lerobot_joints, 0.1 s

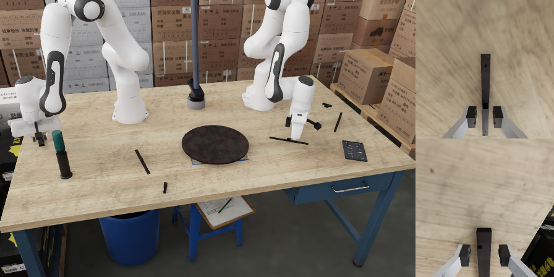R joints -51 22 -13 146 20 14 -94, 229 -772 38, 0 0 -100, 20 -98 0, 38. L joints 7 15 -6 158 14 7 -132, 437 377 39, 0 0 -100, 88 -48 1, 22. Camera 1710 -426 961, -80 23 -56, 26 97 4
{"right_j1.pos": -51.2, "right_j2.pos": 21.5, "right_j3.pos": -12.7, "right_j4.pos": 145.6, "right_j5.pos": 19.6, "right_j6.pos": 14.1, "right_j7.pos": -93.6, "right_grip.pos": 47, "left_j1.pos": 6.8, "left_j2.pos": 15.3, "left_j3.pos": -5.9, "left_j4.pos": 157.8, "left_j5.pos": 14.3, "left_j6.pos": 7.0, "left_j7.pos": -132.2, "left_grip.pos": 27}

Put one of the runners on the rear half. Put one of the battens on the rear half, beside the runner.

{"right_j1.pos": -51.2, "right_j2.pos": 21.4, "right_j3.pos": -12.8, "right_j4.pos": 145.6, "right_j5.pos": 19.5, "right_j6.pos": 14.2, "right_j7.pos": -93.6, "right_grip.pos": 47, "left_j1.pos": 6.2, "left_j2.pos": 15.1, "left_j3.pos": -5.3, "left_j4.pos": 157.8, "left_j5.pos": 15.0, "left_j6.pos": 7.4, "left_j7.pos": -132.1, "left_grip.pos": 27}
